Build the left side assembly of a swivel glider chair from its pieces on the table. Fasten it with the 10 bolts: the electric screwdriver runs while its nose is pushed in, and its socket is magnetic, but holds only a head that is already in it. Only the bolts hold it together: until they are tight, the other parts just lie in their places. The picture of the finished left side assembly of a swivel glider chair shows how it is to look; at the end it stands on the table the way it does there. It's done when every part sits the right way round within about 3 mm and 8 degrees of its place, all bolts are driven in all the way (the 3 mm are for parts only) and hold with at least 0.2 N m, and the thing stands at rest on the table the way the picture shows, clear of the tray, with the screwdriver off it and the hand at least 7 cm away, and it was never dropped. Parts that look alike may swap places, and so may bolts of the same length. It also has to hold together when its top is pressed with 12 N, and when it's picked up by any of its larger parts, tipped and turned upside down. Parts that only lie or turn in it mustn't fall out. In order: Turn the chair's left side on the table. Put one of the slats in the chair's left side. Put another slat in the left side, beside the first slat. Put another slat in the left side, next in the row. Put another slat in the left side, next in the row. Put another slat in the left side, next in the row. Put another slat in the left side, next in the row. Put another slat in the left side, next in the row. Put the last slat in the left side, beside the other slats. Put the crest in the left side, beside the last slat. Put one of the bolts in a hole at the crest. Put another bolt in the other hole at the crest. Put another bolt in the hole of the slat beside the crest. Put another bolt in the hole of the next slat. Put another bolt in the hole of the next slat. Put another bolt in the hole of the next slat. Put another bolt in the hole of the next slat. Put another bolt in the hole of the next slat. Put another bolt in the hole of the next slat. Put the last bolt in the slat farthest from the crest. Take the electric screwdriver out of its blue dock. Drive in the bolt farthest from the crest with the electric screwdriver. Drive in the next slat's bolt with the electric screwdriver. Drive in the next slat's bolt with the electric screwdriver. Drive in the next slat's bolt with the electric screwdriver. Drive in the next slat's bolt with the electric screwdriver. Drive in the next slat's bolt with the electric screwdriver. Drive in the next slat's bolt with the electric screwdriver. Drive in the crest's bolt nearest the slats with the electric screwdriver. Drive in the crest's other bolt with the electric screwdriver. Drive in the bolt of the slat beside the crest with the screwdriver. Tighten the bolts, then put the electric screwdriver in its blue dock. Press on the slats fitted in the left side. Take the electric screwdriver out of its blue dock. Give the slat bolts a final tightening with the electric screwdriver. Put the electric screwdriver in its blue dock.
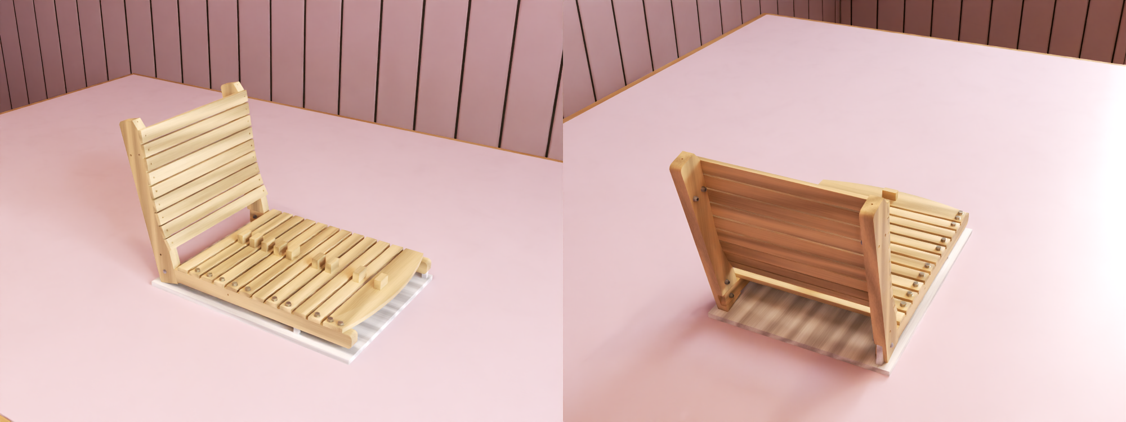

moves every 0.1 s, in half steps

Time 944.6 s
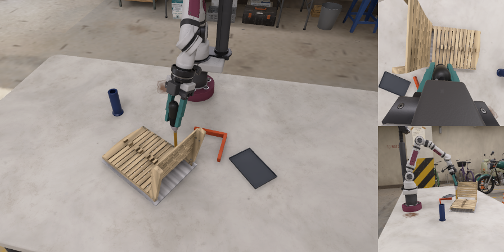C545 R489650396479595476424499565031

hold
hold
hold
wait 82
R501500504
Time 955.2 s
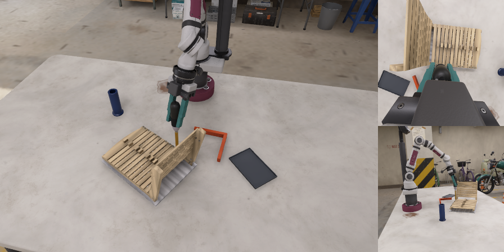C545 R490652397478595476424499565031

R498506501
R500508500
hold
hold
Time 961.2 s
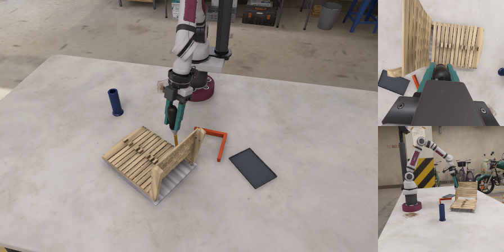C545 R488654395484597483424499565031

R467506465518502485500
R467510464521500481500
R473512470521500481500
R482512477518500485500
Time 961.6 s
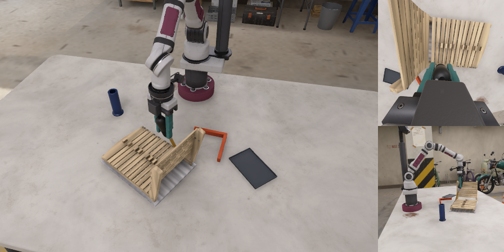C545 R483656389499600501424499565031

R491506487511500489500
R498500494
R501490497
R499482498
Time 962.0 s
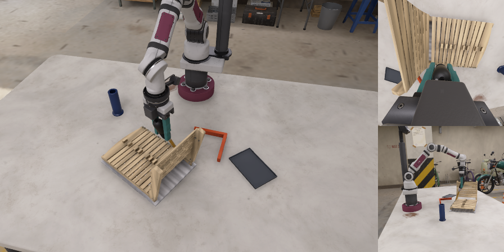C545 R482656388502600504424499565031

R499478503494500502500
R502478510492500507500
R508478521486500514500
R511478530479500519500
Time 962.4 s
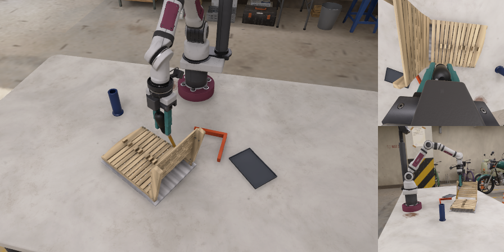C545 R483651390495600496424499565031

R513484538474500523500
R513490540474500523500
R511498534479500519500
R509504524485500512500
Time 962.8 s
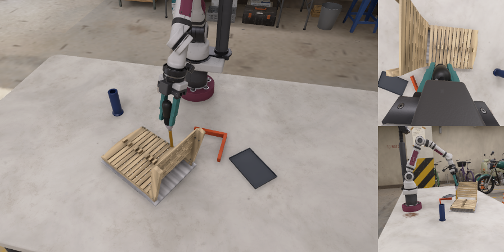C545 R485650398480596478424499565031

R508504514491500505500
hold
hold
hold
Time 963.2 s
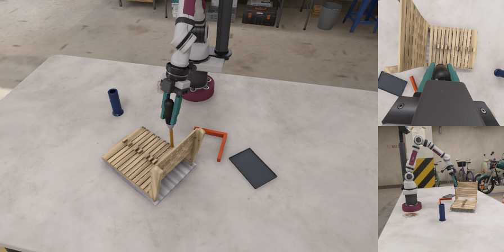C545 R486651399479595476424500565031

hold
hold
hold
hold
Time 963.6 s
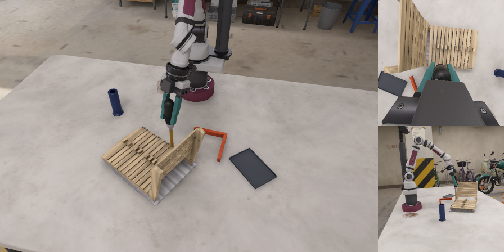C545 R486651399479595476424500565031

hold
hold
hold
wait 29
R501498502
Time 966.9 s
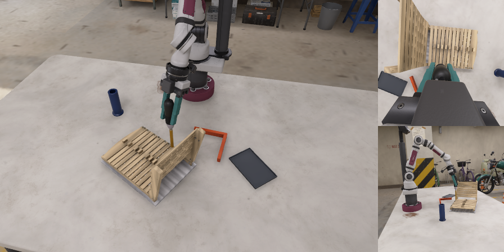C545 R486651399479595476424500565031

R501498508
R502498512
R501500508
R501502504
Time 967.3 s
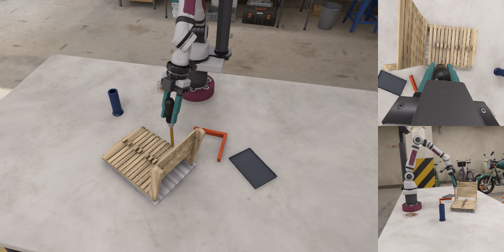C545 R486651400479595476424500565031

R500506500
R500510500
R500512500
R501514502
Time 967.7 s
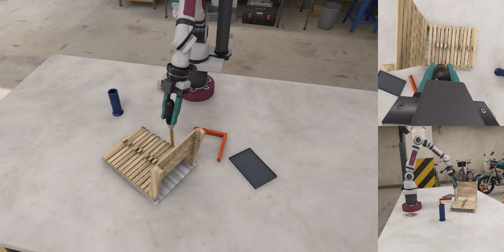C545 R486652400479595476424500565031

hold
hold
R500506500
hold
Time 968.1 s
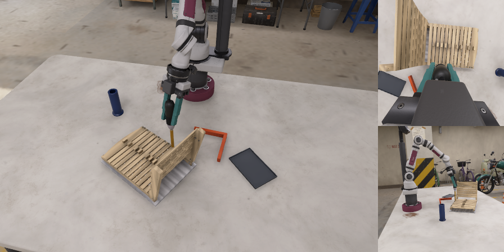C545 R486653400479595475424500565031

hold
R501508502
hold
hold
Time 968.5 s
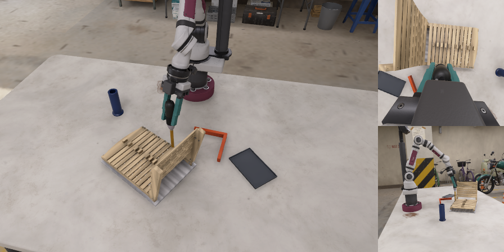C545 R486653400479595475424500565031

R500506500
hold
R500508500
hold
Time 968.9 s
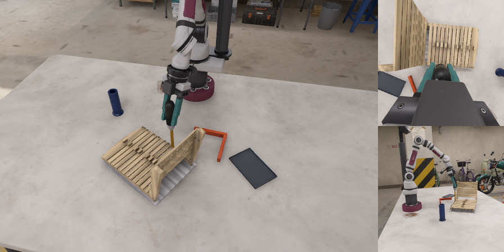C545 R486654400479595476424500565031

hold
hold
R501508502
hold
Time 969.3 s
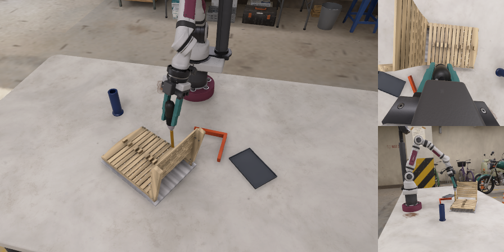C545 R486654400479595475424500565031

hold
hold
R500508500
hold
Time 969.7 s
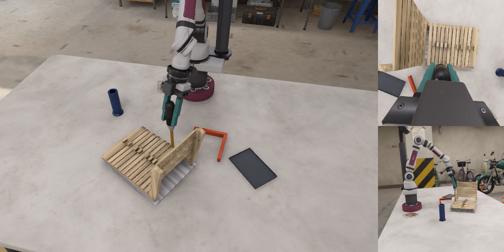C545 R486654400479595476424500565031

hold
hold
R501508502
hold
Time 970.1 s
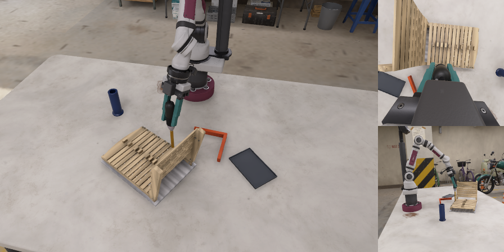C545 R486654400479595475424500565031

hold
R500508500
hold
hold
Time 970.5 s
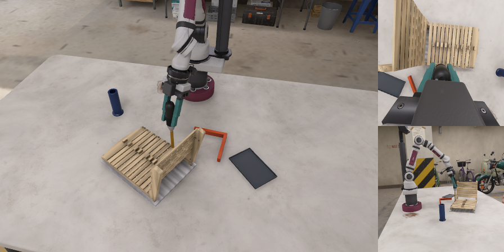C545 R486654400479595476424500565031

hold
R501508502
hold
hold
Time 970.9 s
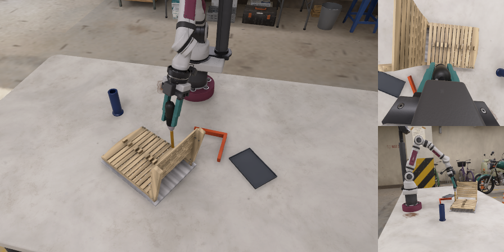C545 R486654400479595475424500565031

R500508500
hold
hold
hold
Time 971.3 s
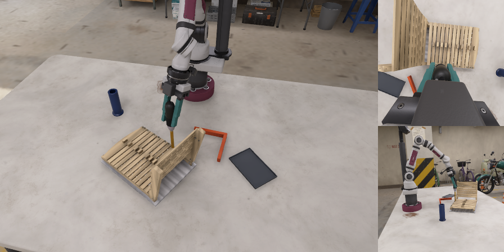C545 R486655400479595475423500564031

hold
hold
hold
R500508500500504500500
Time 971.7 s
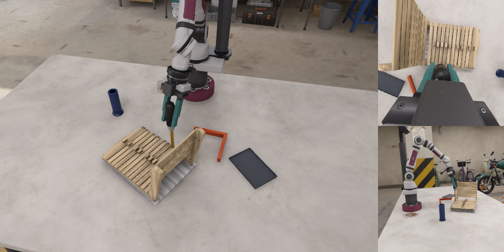C545 R486655400479595475423500564031

hold
hold
hold
R497504499
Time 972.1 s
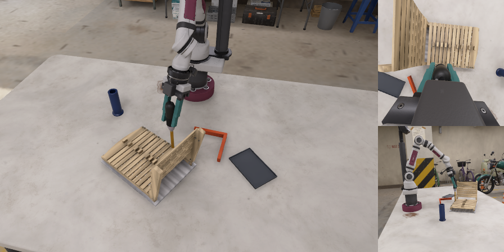C545 R486655400479595476424499565031

R493496492501500497500
R485492484507500495500
R477498474513502491500
R470502467518502485500
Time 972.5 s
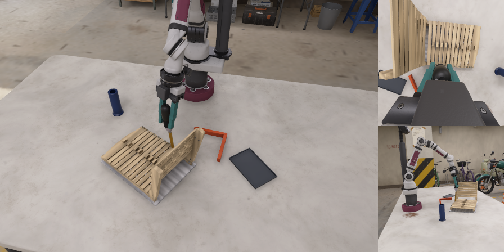C545 R483654397486598486424499565031

R469506463521500481500
R473508468521500481500
R480510476520500484500
R487510483512500487500
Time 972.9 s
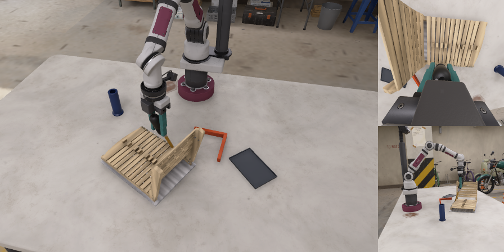C545 R479656392501600503424499565031

R495502491506500493500
R497492499
R498484501
R498480501497500503500
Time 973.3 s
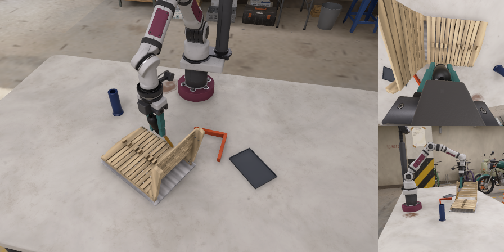C545 R478654391503600504424499565031

R502478506493500505500
R506478515487500511500
R508480527480500516500
R509482535476500522500
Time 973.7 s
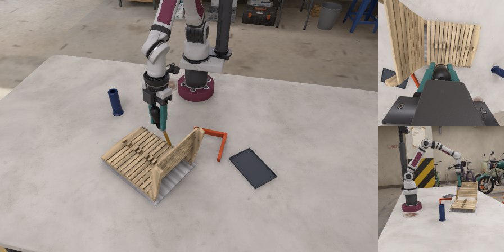C545 R479651395493599492424500565031

R511488539474500523500
R512494536478500521500
R511502530482500515500
R510504520488500509500
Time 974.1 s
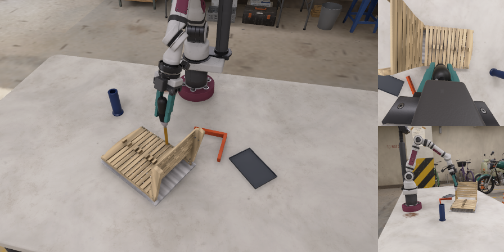C545 R481650401479595477424499565031

hold
hold
R500500500
hold
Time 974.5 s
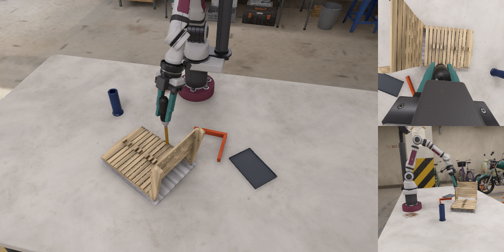C545 R482650402479595476424500565031

hold
hold
hold
hold
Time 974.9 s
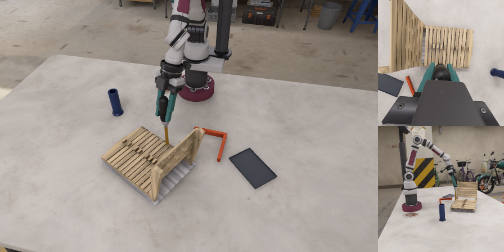C545 R482650402479595476424500565031

hold
hold
hold
hold
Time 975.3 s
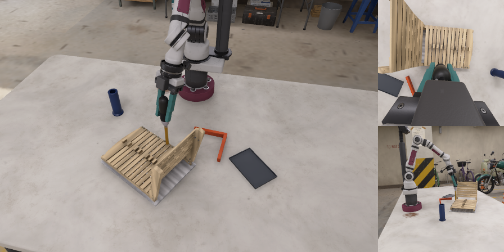C545 R482650402479595476424500565031

hold
hold
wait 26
R503500503
R505500509
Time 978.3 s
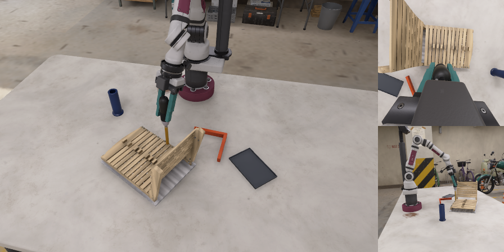C545 R482651402479595476424500565031

R505502509
R502502506
R501504502
R501506502
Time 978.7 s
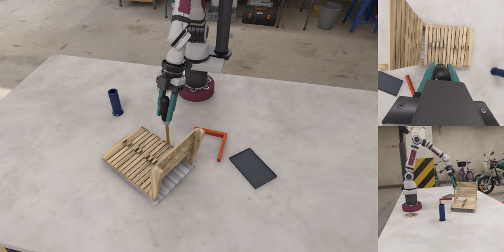C545 R482651403479595476424500565031

R501510502
R500512500
R500514500
hold
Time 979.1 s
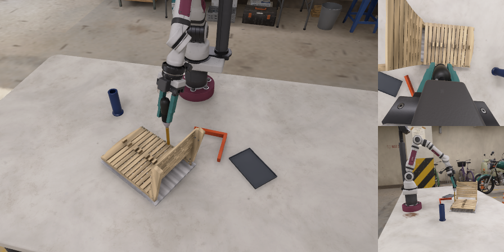C545 R483653403479595476424499565031

hold
R500506500
hold
hold
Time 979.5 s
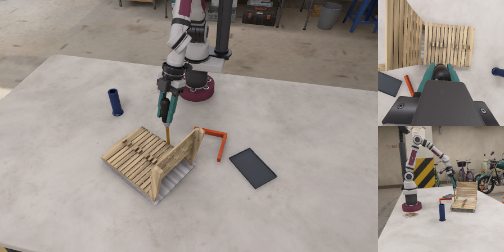C545 R483653403479595476424499565031

R500506500
hold
R500508500
hold
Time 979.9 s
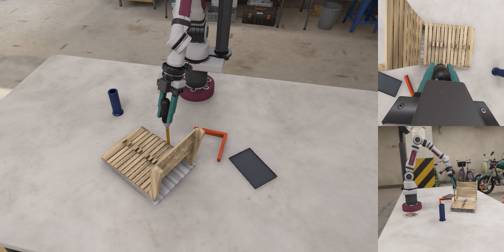C545 R483654403479595476424499565031

hold
hold
hold
hold
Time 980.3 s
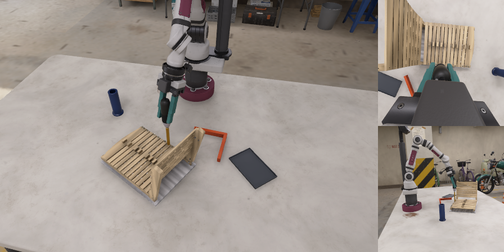C545 R483654403479595476424499565031

hold
R500506500
R500508500
hold
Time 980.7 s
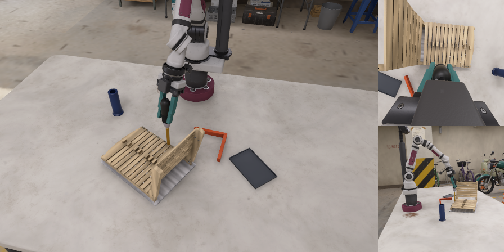C545 R483654403479595476424499565031

hold
hold
hold
hold
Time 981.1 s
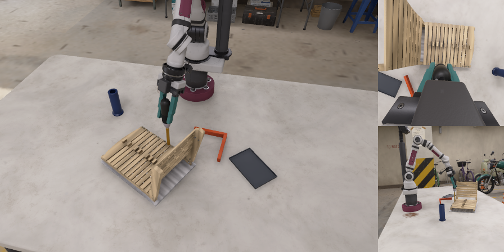C545 R483654403479595476424499565031

hold
R500508500
hold
hold
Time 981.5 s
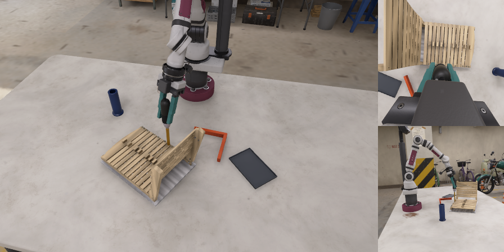C545 R483654403479595476424499565031

hold
hold
hold
R500508500
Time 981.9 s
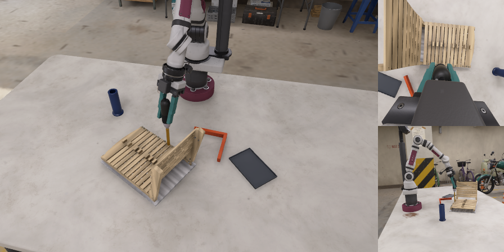C545 R483654403479595476424499565031

hold
hold
hold
hold
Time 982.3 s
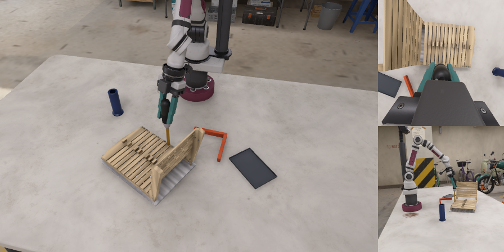C545 R483654403479595476424499565031

hold
R500508500
hold
hold
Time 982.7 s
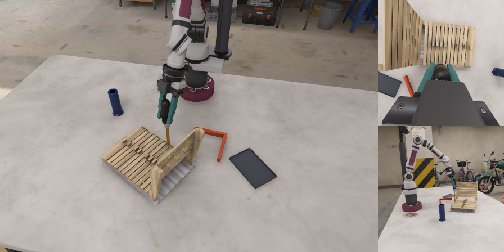C545 R483655403479595476424499565031

hold
hold
hold
hold
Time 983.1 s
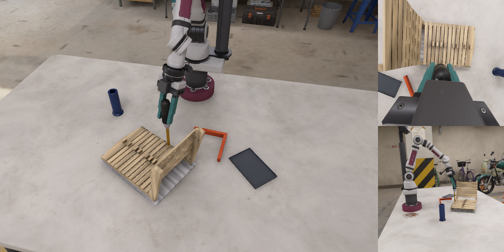C545 R483655403479595476424499565031

R496502495
R490496491503500497500
R481496479508500493500
R473504470515500488500
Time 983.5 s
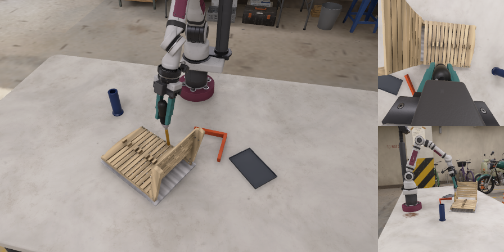C545 R481654401484597483424499565031

R469508465520500484500
R469510465521500481500
R473510470519500482500
R482510477516500485500
